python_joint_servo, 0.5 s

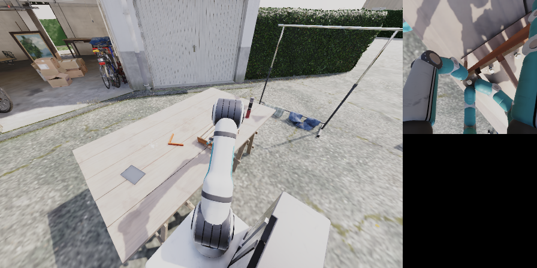R joints 59 43 91 0 46 24, 359 -503 833, 0 1 -100, 11 -99 -1, 18, tips 0 -18 133, 108 -35 133, 9 12 131, -11 15 131, -110 -36 131. Torso joints 637. Base. Head -48 41. Camera -2 122 1592, 51 -55 -66, -74 -68 0
arm.servo_j([1.037, 0.744, 1.595, 0.005, 0.804, 0.424])
arm.gripper.move(0.018)
arm.move_thumb(0.000, -0.018, 0.133)
arm.move_index(0.108, -0.035, 0.133)
arm.move_middle(0.009, 0.012, 0.131)
arm.move_ring(-0.011, 0.015, 0.131)
arm.move_little(-0.110, -0.036, 0.131)
torso.move(0.637)
base.move(0.000, 0.000, 0.000)
head.move(-0.829, 0.721)

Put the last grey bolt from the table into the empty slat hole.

arm.servo_j([1.038, 0.724, 1.596, 0.005, 0.823, 0.424])
arm.gripper.move(0.022)
arm.move_thumb(0.000, -0.017, 0.133)
arm.move_index(0.112, -0.036, 0.130)
arm.move_middle(0.011, 0.015, 0.133)
arm.move_ring(-0.012, 0.017, 0.134)
arm.move_little(-0.112, -0.036, 0.130)
